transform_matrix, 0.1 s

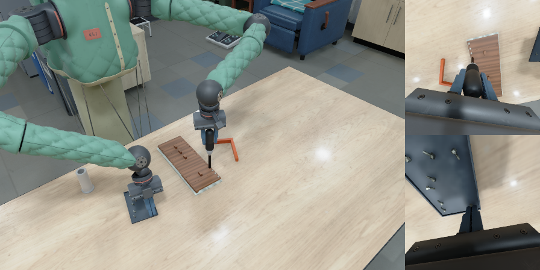R 778 -199 778, 36 -10 -93, 26 97 0, 2. L 749 93 929, 0 0 -100, -50 -86 0, 32. Base. Camera 1422 -450 1693, -61 46 -65, 62 78 -2
right matrix: -0.895 0.258 0.364 0.778 0.239 0.966 -0.098 -0.199 -0.377 0.000 -0.926 0.778; gripper: 0.002
left matrix: 0.864 -0.503 -0.004 0.749 -0.503 -0.864 -0.002 0.093 -0.002 0.004 -1.000 0.929; gripper: 0.032
base: 0.000 0.000 0.000

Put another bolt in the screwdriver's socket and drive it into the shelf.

right matrix: -0.895 0.258 0.365 0.779 0.239 0.966 -0.098 -0.199 -0.378 -0.001 -0.926 0.778; gripper: 0.000
left matrix: 0.863 -0.505 -0.004 0.749 -0.505 -0.863 -0.002 0.093 -0.002 0.003 -1.000 0.925; gripper: 0.000
